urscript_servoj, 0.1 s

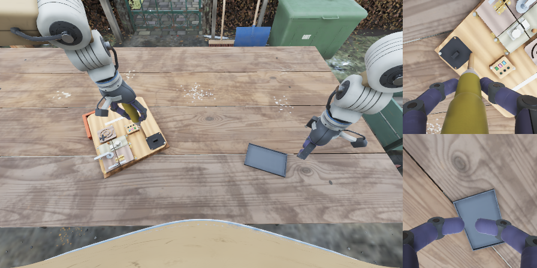R joints 103 48 -114 117 -73 0 17, 339 -320 117, -1 0 -100, -77 64 0, 11, tips 0 -14 130, 0 13 131. L joints 108 26 -115 94 -67 11 58, 438 217 159, 6 -5 -100, 18 98 -4, 22, tips 0 19 145, 0 -20 146. Torso joints 498. Base. Head 0 57. Camera 93 -1 593, 54 0 -84, 0 -100 0
servoj([1.7998, 0.8445, -1.9959, 2.0408, -1.2711, 0.0020, 0.2940]) # right
rq_move(233) # right
set_thumb([0.000, -0.014, 0.130]) # right
set_index([0.000, 0.013, 0.131]) # right
servoj([1.8841, 0.4528, -2.0043, 1.6469, -1.1747, 0.1940, 1.0043]) # left
rq_move(211) # left
set_thumb([0.000, 0.019, 0.145]) # left
set_index([0.000, -0.020, 0.146]) # left
set_torso([0.498])
set_base([0.000, 0.000, 0.0000])
set_head([-0.0012, 0.9943])

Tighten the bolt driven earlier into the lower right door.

set_index([0.000, 0.013, 0.130]) # right
servoj([1.8852, 0.4556, -2.0041, 1.6473, -1.1743, 0.1940, 1.0013]) # left
rq_move(241) # left
set_thumb([0.000, -0.011, 0.130]) # left
set_index([0.000, 0.025, 0.116]) # left
set_base([0.000, 0.000, 0.0001])
